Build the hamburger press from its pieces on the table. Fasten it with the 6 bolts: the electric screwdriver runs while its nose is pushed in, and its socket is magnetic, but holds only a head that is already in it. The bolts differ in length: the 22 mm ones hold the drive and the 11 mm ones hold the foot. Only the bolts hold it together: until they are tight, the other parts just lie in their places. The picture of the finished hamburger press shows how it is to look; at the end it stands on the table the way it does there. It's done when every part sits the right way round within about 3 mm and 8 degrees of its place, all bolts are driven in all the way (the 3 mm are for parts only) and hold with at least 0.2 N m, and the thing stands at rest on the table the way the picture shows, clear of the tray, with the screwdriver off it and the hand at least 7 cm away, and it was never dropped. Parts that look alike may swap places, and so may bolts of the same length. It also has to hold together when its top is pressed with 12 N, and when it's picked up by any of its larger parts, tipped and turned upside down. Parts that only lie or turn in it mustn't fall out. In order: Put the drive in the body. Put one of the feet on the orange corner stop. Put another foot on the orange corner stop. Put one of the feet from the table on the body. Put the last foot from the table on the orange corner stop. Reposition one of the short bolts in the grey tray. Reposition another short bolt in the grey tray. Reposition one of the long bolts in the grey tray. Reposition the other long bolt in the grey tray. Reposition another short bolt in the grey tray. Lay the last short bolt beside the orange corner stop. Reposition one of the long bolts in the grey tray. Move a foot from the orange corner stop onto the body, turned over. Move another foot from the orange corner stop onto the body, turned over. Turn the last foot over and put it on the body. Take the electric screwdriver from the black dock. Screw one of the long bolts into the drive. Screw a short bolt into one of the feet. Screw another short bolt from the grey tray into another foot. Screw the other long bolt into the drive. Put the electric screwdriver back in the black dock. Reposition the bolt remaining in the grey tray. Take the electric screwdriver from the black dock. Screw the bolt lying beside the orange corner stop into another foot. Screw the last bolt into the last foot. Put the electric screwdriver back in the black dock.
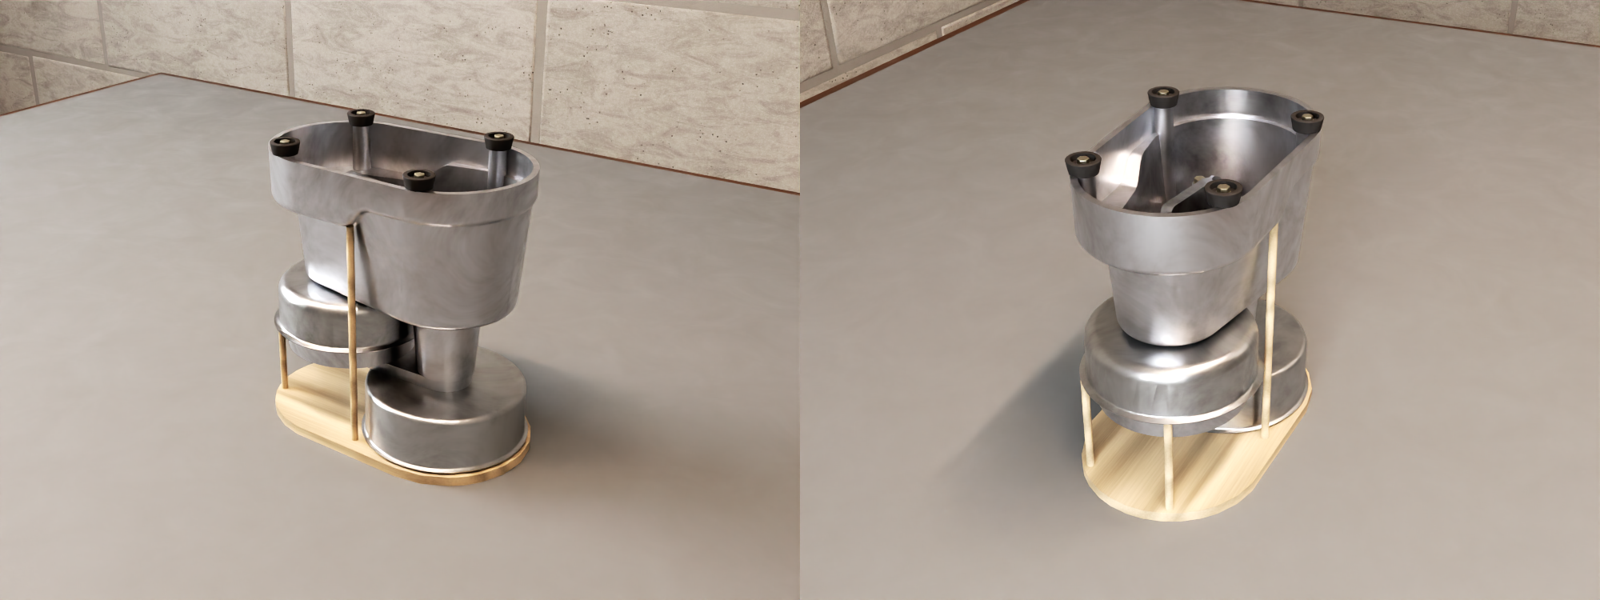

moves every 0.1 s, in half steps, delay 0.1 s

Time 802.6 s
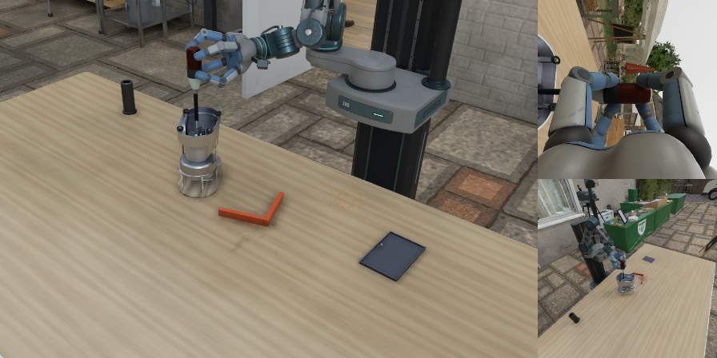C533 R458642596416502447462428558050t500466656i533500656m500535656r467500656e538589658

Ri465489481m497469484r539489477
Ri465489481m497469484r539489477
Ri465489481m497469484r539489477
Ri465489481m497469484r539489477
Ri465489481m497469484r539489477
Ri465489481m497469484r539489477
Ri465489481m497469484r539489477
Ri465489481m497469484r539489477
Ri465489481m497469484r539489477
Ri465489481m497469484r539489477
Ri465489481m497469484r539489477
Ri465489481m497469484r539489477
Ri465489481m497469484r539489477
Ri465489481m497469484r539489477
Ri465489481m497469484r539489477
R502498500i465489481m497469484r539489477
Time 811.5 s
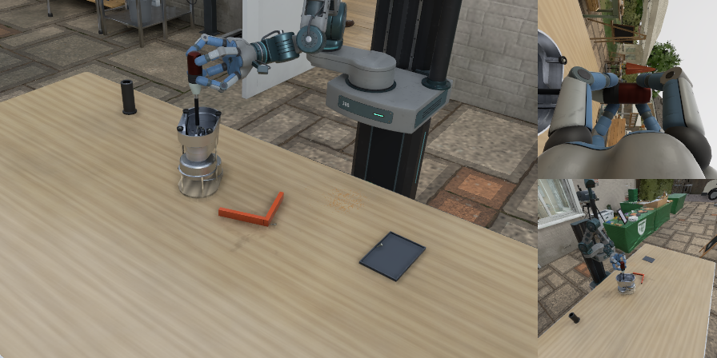C533 R458646596416502446462428558050t500466656i533500656m500535656r467500656e537592656

R500500500i465489481m498469484r539489477
R500502500t500525489i465489481m498469484r539489477
R500502500i465489481m498469484r539489477
R500502500i465489481m498469484r539489477
Ri465489481m498469484r539489477
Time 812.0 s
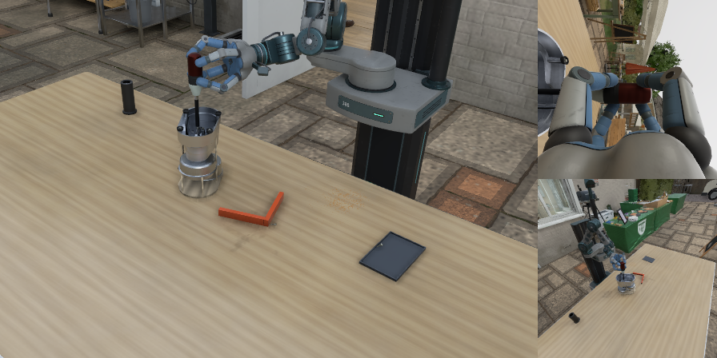C533 R459646596416502446462428558050t500466656i533500656m500535656r467500656e537592655

R500504500i465489481m498469484r539489477
Ri465489481m498469484r539489477
R500498500i465489481m498469484r539489477
Ri465489481m498469484r539489477
Ri465489481m498469484r539489477
Ri465489481m498469485r539489477
Ri465489481m498469485r539489477
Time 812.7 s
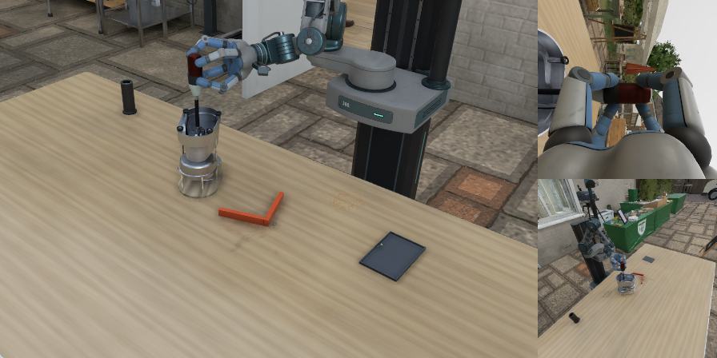C533 R459646596416502447462428558050t500466656i533500656m500535656r467500656e537592655

Ri465489481m498469485r539489477
Ri465489481m498469484r539489477
Ri465489481m498469484r539489477
R500498502i465489481m498469485r539489477
Ri465489481m498469485r539489477
Ri465489481m498469485r539489477
Ri465489481m498469485r539489477
Ri465489481m498469485r539489477
Ri465489481m498469485r539489477
Ri465489481m498469485r539489477
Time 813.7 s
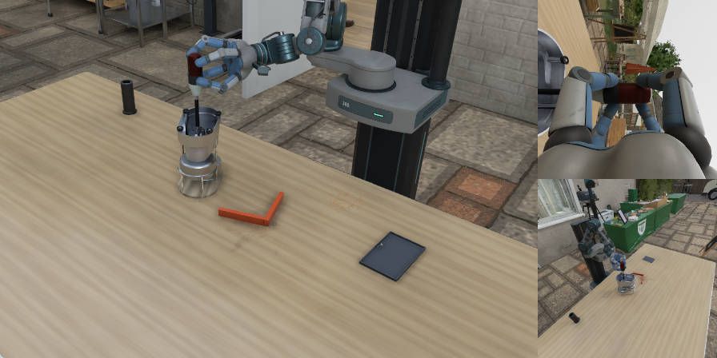C533 R459646596416502446462428558050t500466656i533500656m500535656r467500656e537592655

R500498500i465489481m498469485r539489477
Ri465489481m498469485r539489477
Ri465489481m498469485r539489477
Ri465489481m498469485r539489477
Ri465489481m498469485r539489477
Ri465489481m498469485r539489477
Ri465489481m498469485r539489477
Ri465489481m498469485r539489477
Ri465489481m498469485r539489477
R500500500i465489481m498469485r539489477
R500504500i465489481m498469485r539489477
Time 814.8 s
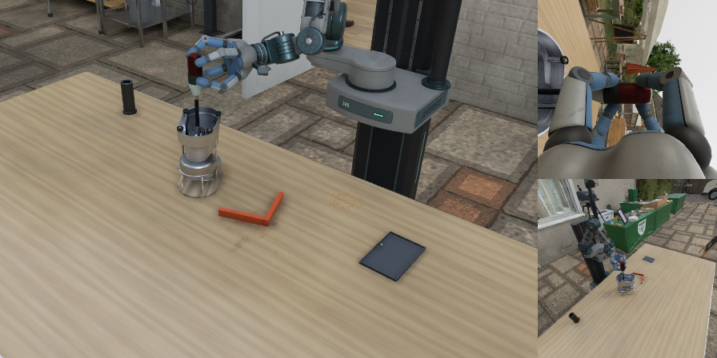C533 R459646596416502446462428558050t500466656i533500656m500535656r467500656e537592655

R500510500i465489481m498469485r539489477
R500512500i465489481m498469485r539489477
Ri465489481m498469485r539489477
Ri465489481m498469485r539489477
Ri465489481m498469485r539489477
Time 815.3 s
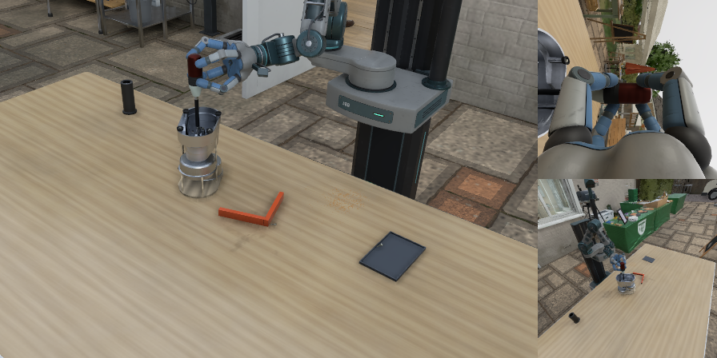C533 R459647596416501447462428558050t500466656i533500656m500535656r467500656e537593654

Ri465489481m498469485r539489477
Ri465489481m498469485r539489477
Ri465489481m498469485r539489477
Ri465489481m498469485r539489477
Ri465489481m498469485r539489477
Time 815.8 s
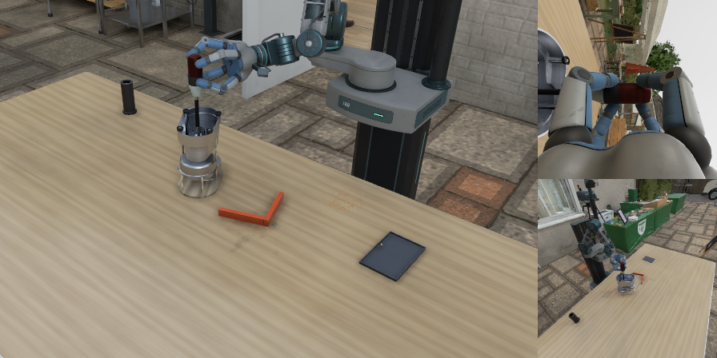C533 R459647596416501447462428558050t500466656i533500656m500535656r467500656e537593654

R500508500i465489481m498469485r539489477
Ri465489481m498469485r539489477
Ri465489481m498469485r539489477
Ri465489481m498469485r539489477
Ri465489481m498469485r539489477
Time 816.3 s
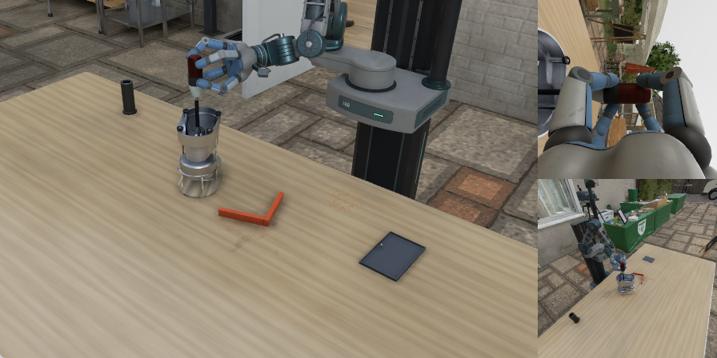C533 R459647596416501447462428558050t500466656i533500656m500535656r467500656e537593654

Ri465489481m498469485r539489477
Ri465489481m498469485r539489477
Ri465489481m498469485r539489477
Ri465489481m498469485r539489477
Ri465489481m498469485r539489477
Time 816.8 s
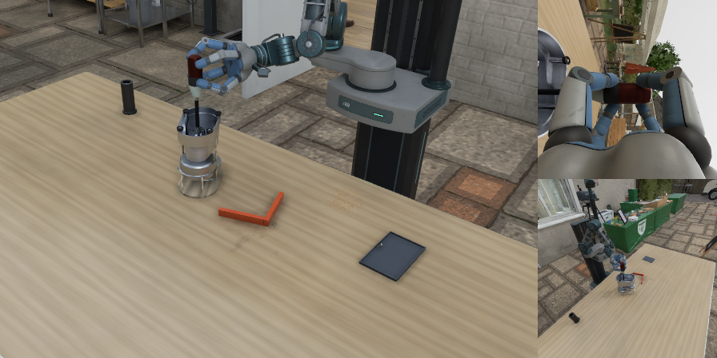C533 R459647596416501447462428558050t500466656i533500656m500535656r467500656e537593654

R500508500i465489481m498469485r539489477
Ri465489481m498469485r539489477
Ri465489481m498469485r539489477
R500508500i465489481m498469485r539489477
Ri465489481m498469485r539489477
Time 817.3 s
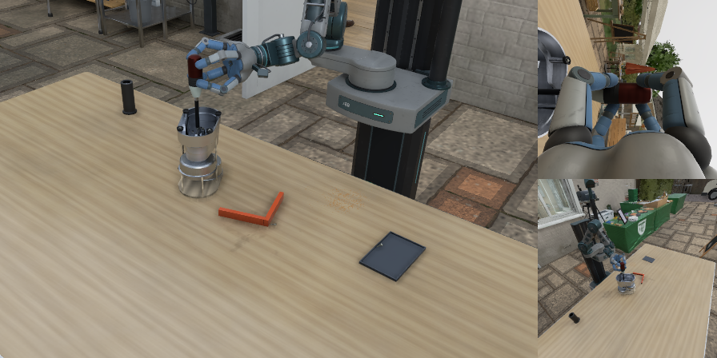C533 R459647596416501447462428558050t500466656i533500656m500535656r467500656e537594654

Ri465489481m498469485r539489477
R500508500i465489481m498469485r539489477
Ri465489481m498469485r539489477
Ri465489481m498469485r539489477
R500508498i465489481m498469485r539489477
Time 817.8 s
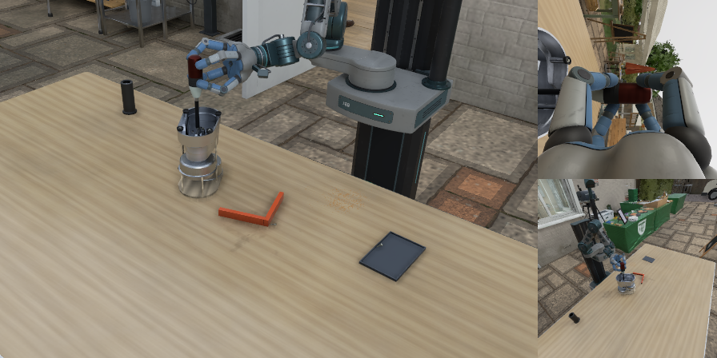C533 R459648596416501447462428558050t500466656i533500656m500535656r467500656e537594654

Ri465489481m498469485r539489477
Ri465489481m498469485r539489477
R500508500i465489481m498469485r539489477
Ri465489481m498469485r539489477
R500510500i465489481m498469485r539489477
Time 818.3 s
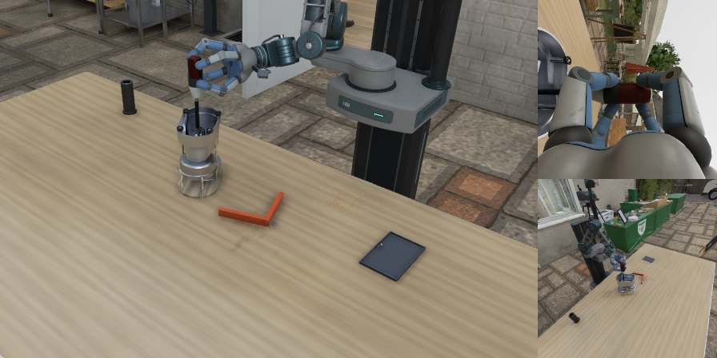C533 R459648596415501447462428558050t500466656i533500656m500535656r467500656e537594654

Ri465489481m498469485r539489477
Ri465489481m498469485r539489478
R500508498i465489481m498469485r539489478
Ri465489481m498469485r539489477
R500510498i465489481m498469485r539489477
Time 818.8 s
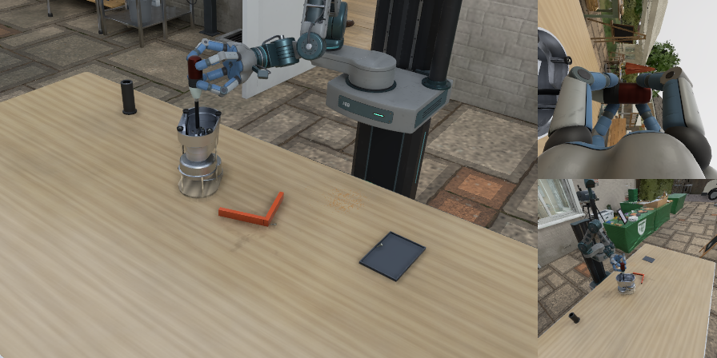C533 R459648596415501447462428558050t500466656i533500656m500535656r467500656e537594653

Ri465489481m498469485r539489477
Ri465489481m498469485r539489478
R500510500i465489481m498469485r539489478
Ri465489481m498469485r539489477
Ri465489481m498469485r539489477
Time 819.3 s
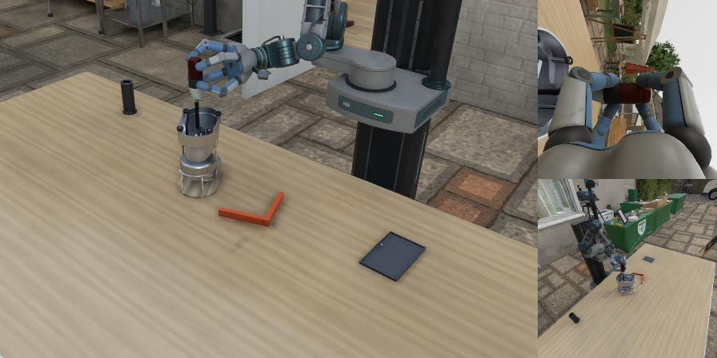C533 R459649596415501447462428558050t500466656i533500656m500535656r467500656e537595653

Ri465489481m498469485r539489477
Ri465489481m498469485r539489478
R500510500i465489481m498469485r539489478
Ri465489481m498469485r539489477
Ri465489481m498469485r539489477
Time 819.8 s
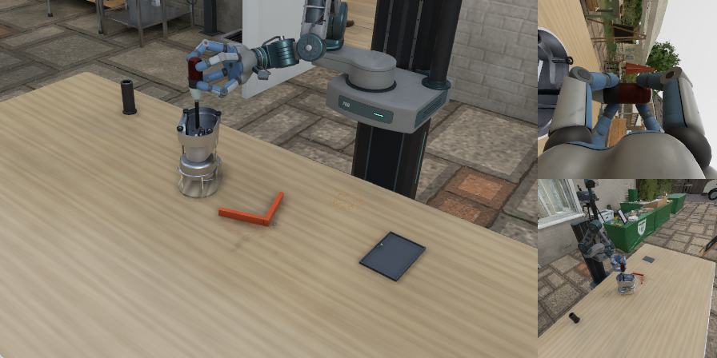C533 R459649596416501446462428558050t500467656i533500656m500535656r466500656e537595653

R498512500i465489481m498468484r539489477
Ri465489481m498469484r539489477
R500500500500500500500i465489481m498469484r539489477
Ri465489481m498468484r539489477
Ri465489481m498469484r539489477
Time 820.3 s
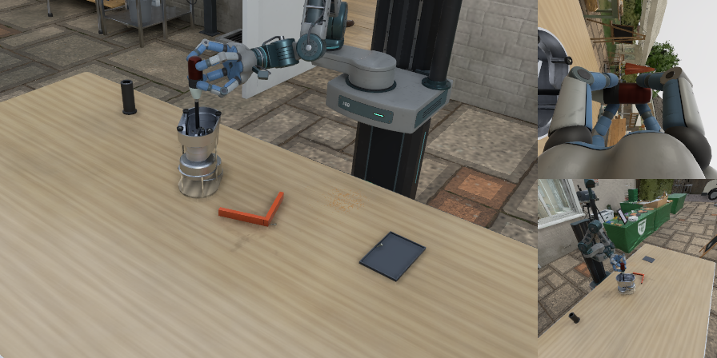C533 R459648596416501446462428558050t500466656i533500656m500535656r466500656e537595653

Ri465489481m498469484r539489477
Ri465489481m498469484r539489477
Ri465489481m498469484r539489477
R498504500502500498500i465489481m498469484r539489477
Ri465489481m498469484r539489477
R500506500i465489481m498469484r539489477
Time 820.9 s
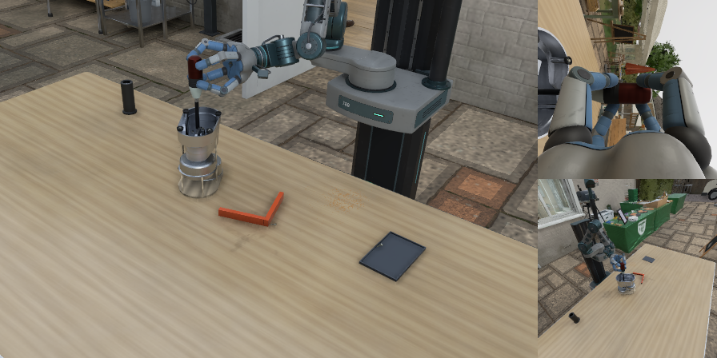C533 R459648596416502446462428558050t500466656i533500656m500535656r466500656e537594653

Ri465489481m498469484r539489477
Ri465489481m498469484r539489477
R500502500i465489481m498469484r539489477
R500496500i465489481m498469484r539489477
R500492500i465489481m498469484r539489477
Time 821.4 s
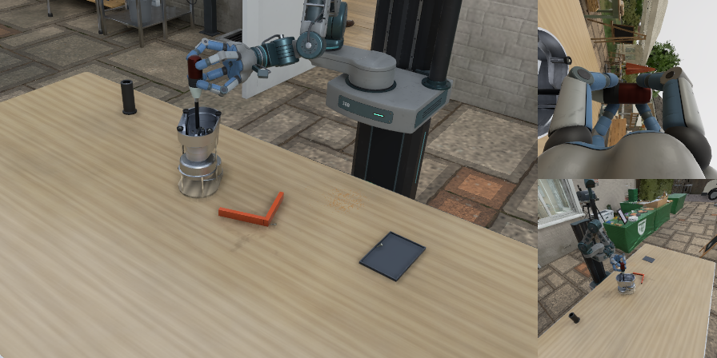C533 R459648596416502446462428558050t500466656i533500656m500535656r466500656e537594654

R500484500i465489481m498469484r539489477
R502476500i465489482m497469485r539489477
R502476500i465489482m497469485r539489477
R502482500i465489482m497469485r539489477
R502484500i465489481m497469484r539489477
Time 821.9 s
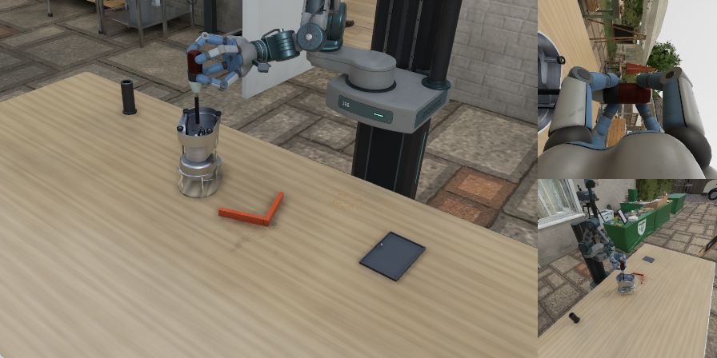C533 R459644596416502446462428558050t500466656i533500656m500535656r466500656e538590657

R502490500i465489481m497469484r539489477
R500494500i465489482m497469485r539489477
Ri465489482m497469485r539489477
Ri465489482m497469485r539489477
Ri465489482m497469485r539489477
Ri465489482m497469485r539489477
Ri465489482m497469485r539489477
Ri465489482m497469485r539489477
Ri465489482m497469485r539489477
Ri465489482m497469485r539489477
Ri465489482m497469485r539489477
Ri465489482m497469485r539489477
Ri465489482m497469485r539489477
Ri465489482m497469485r539489477
Rt500524490i465489482m497469485r539489477
Ri465489482m497469485r539489477
Ri465489482m497469485r539489477
Ri465489482m497469485r539489477
Ri465489482m497469485r539489477
Ri465489482m497469485r539489477
Ri465489482m497469485r539489477
Ri465489482m497469485r539489477
Ri465489482m497469485r539489477
Ri465489482m497469485r539489477
Ri465489482m497469485r539489477
Ri465489482m497469485r539489477
Ri465489482m497469485r539489477
Ri465489482m497469485r539489477
Ri465489482m497469485r539489477
Ri465489482m497469485r539489477
Ri465489482m497469485r539489477
Ri465489482m497469485r539489477
Ri465489482m497469485r539489477
Ri465489482m497469485r539489477
Ri465489482m497469485r539489477
Ri465489482m497469485r539489477
Ri465489482m497469485r539489477
Ri465489482m497469485r539489477
Ri465489482m497469485r539489477
Ri465489482m497469485r539489477
Ri465489482m497469485r539489477
Ri465489482m497469485r539489477
Ri465489482m497469485r539489477
Ri465489482m497469485r539489477
Ri465489482m497469485r539489477
Ri465489482m497469485r539489477
Ri465489482m497469485r539489477
Ri465489482m497469485r539489477
Ri465489482m497469485r539489477
Ri465489482m497469485r539489477
Ri465489482m497469485r539489477
Ri465489482m497469485r539489477
Ri465489482m497469485r539489477
Ri465489482m497469485r539489477
Ri465489482m497469485r539489477
Ri465489482m497469485r539489477
Ri465489482m497469485r539489477
Ri465489482m497469485r539489477
Ri465489482m497469485r539489477
Ri465489482m497469485r539489477
Ri465489482m497469485r539489477
Ri465489482m497469485r539489477
Ri465489482m497469485r539489477
Ri465489482m497469485r539489477
Ri465489482m497469485r539490477
Ri465489482m497469485r539490477
Ri465489482m497469485r539490477
Ri465489482m497469485r539490477
Ri465489482m497469485r539490477
Ri465489482m497469485r539490477
Ri465489482m497469485r539490477
Ri465489482m497469485r539490477
Ri465489482m497469485r539490477
Ri465489482m497469485r539490477
Ri465489482m497469485r539490477
Ri465489482m497469485r539490477
Ri465489482m497469485r539490477
Ri465489482m497469485r539490477
Ri466489482m497469485r539490477
Ri466489482m497469485r539490477
Ri466489482m497469485r539490477
Ri466489482m497469485r539490477
Ri466489482m497469485r539490477
Ri466489482m497469485r539490477
Ri466489482m497469485r539490477
Ri466489482m497469485r539490477
Ri466489482m497469485r539490477
Ri466489482m497469485r539490477
Ri466489482m497469485r539490477
Ri466489482m497469485r539490477
Ri466489482m497469485r539490477
Ri466489482m497469485r539490477
Ri466489482m497469485r539490477
Ri466489482m497469485r539490477
Ri466489482m497469485r539490477
Ri466489482m497469485r539490476
Ri466489482m497469485r539490476
Ri466489482m497469485r539490477
Ri466489482m497469485r539490477
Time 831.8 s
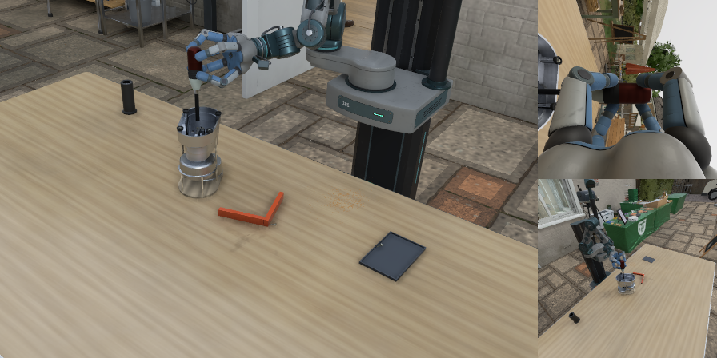C533 R459642596416502446461428558050t500466656i533500656m500535656r467500656e538589658

Ri466489482m497469485r539490477
Ri466489482m497469485r539490477
R500498500i466489482m497469485r539490477
R500486500i466489482m497469485r539490477
R500470500i466489482m497469485r539490477
R495452505i466489482m497469485r539490477
R489438513i466489482m497469485r539490477
R472440539500504500500i466489482m497469485r539490477
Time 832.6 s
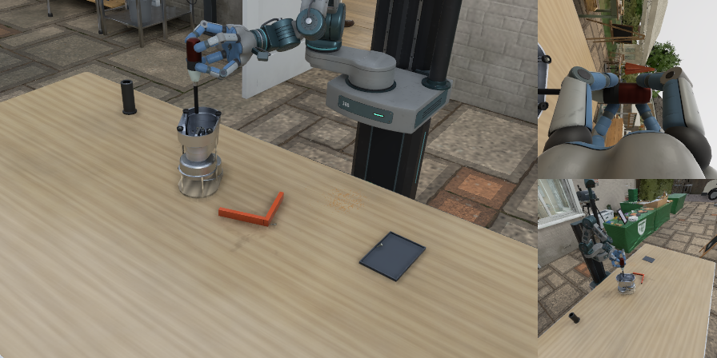C533 R458635597416502446462428558050t500466656i533500656m500535656r467500656e538585663

R455454566500508500500i466489482m497469485r539490477
R443474585500512500500i466489482m497469485r539490476
R438488590498514500500i466489482m497469485r539490476
R438500590500516500500i466489482m497469485r539490477
R438506588500516500500i466489482m497469485r539490477
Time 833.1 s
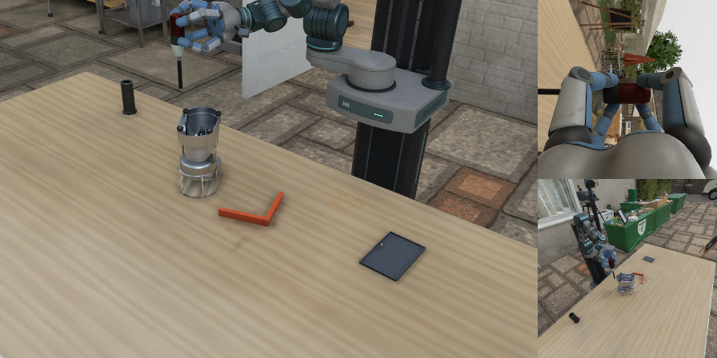C533 R445627616411502455467428562050t500466656i533500656m500535656r467500656e539580679

R440508586500518500500i466489482m497469485r539490476
R440506586500520500500i466489482m497469485r539490476
R440508586500520500500i466489482m497469485r539490476
R438512588500522500500i466489482m497469485r539490477
R438512588498522500500i466489482m497469485r539490477
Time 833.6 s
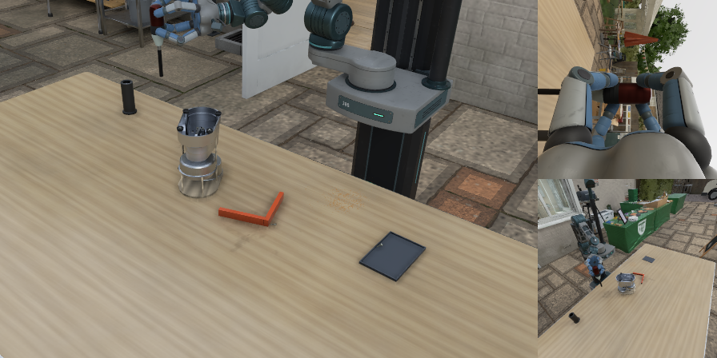C533 R428630639404502471478428566050t500466656i533500656m500535656r467500656e535581683

R438512586500522500500i466489482m497469485r539490476
R440514586500520500500i466489482m497469485r539490476
R441518585500520500500i466489482m497469485r539490476
R442522587500520500500i466489482m497469485r539490476e459524511
R442524587500518500500i466489482m497469485r539490476
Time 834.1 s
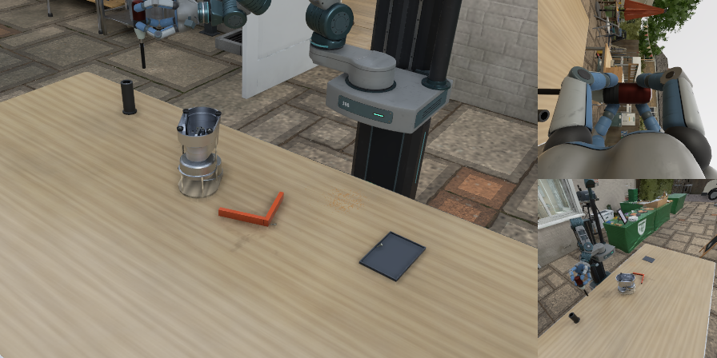C533 R412634663401502489491428569050t500466656i533500656m500535656r467500656e526584684

R442526589500516500500i466489482m497469485r539490476
R440528586500514500500i466489482m497469485r539490476
R441536581500512500500i466489482m497469485r539490476
R444544578500510500500i466489482m497469485r539490476
R458552561i466489482m497469485r539490477
